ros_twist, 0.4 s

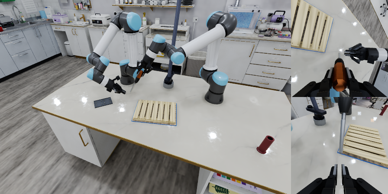R 378 -281 113, -37 66 -65, 85 53 5, 10. L 304 -146 269, 25 -43 -87, 43 -75 50, 29. Camera 1223 292 805, -73 -32 -60, -39 92 -3

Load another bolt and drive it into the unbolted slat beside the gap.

right_twist: {linear: {x: 0.062, y: -0.135, z: -0.024}, angular: {x: -0.08, y: -0.89, z: 0.81}}
right_gripper: {position: 0.010}
left_twist: {linear: {x: 0.019, y: 0.069, z: -0.026}, angular: {x: 0.60, y: 0.34, z: 0.00}}
left_gripper: {position: 0.010}
